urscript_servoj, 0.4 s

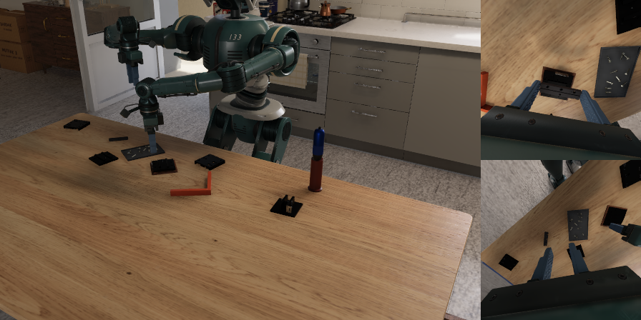R joints 83 69 -62 130 -78 108 -97, 328 -268 1023, 0 1 -100, 35 94 1, 32. L joints 87 0 -100 74 -91 80 32, 454 -72 856, 0 0 -100, -69 -73 0, 77. Torso joints 367. Base. Camera 1541 1026 1551, -74 -50 -45, -55 83 0
servoj([1.4401, 1.2016, -1.0756, 2.2683, -1.3576, 1.8812, -1.6957]) # right
rq_move(181) # right
servoj([1.5100, -0.0077, -1.7480, 1.2960, -1.5798, 1.3900, 0.5534]) # left
rq_move(76) # left
set_torso([0.367])
set_base([0.000, 0.000, 0.0000])

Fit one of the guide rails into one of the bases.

servoj([1.4256, -0.0149, -1.8025, 1.2463, -1.6382, 1.3112, 0.5304]) # left
rq_move(99) # left
